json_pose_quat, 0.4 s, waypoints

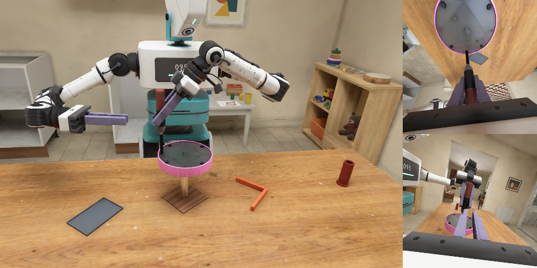R 441 -208 308, 17 99 -1, 98 -17 10, 15. L 439 -105 307, 0 -62 -78, 100 -1 0, 27. Base. Camera 1258 -123 655, -88 17 -44, 17 98 4
{"right": {"position": [0.441, -0.208, 0.308], "rotation": [0.428, -0.519, -0.483, -0.560], "gripper": 0.015}, "left": {"position": [0.439, -0.105, 0.307], "rotation": [0.233, 0.670, 0.665, -0.233], "gripper": 0.027}, "base": [0.000, 0.000, 0.000]}

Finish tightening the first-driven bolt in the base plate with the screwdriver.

{"right": {"position": [0.442, -0.208, 0.308], "rotation": [0.430, -0.521, -0.482, -0.559]}, "left": {"position": [0.439, -0.105, 0.303], "rotation": [0.234, 0.667, 0.667, -0.234], "gripper": 0.019}}
